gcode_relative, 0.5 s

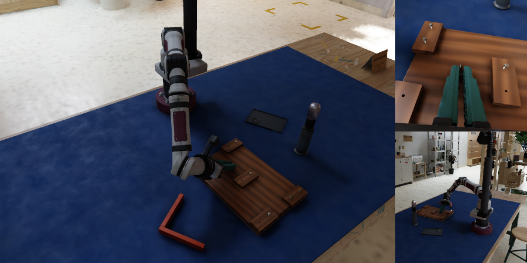R 432 -49 30, -13 81 -57, 99 16 0, 6. Camera 923 -510 741, -63 42 -65, 55 83 1

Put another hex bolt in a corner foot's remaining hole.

G91 G1 X-0.3 Y-6.3 Z21.3 A-7.2 B0.6 C3.4 S0.2
